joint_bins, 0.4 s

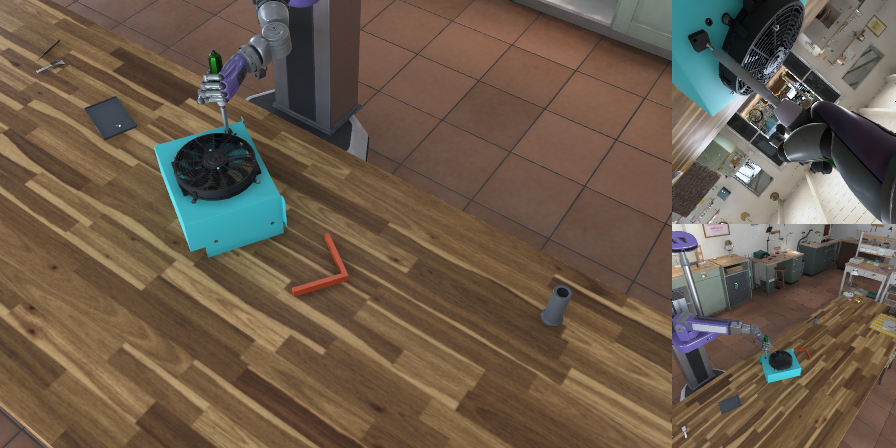R joints -43 83 65 -84 -55 0, 658 290 278, 65 -76 -9, 75 65 -12, 0, tips 35 64 102, 19 32 74, 5 29 74, -8 26 68, -19 29 64. Torso joints 650. Base. Camera 1497 1298 1344, -52 -37 -77, -59 81 0

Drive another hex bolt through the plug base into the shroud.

128 127 128 127 128 129 0 128 128 128 128 128 128 128 128 128 128 128 128 128 128 128 128 128 128 128
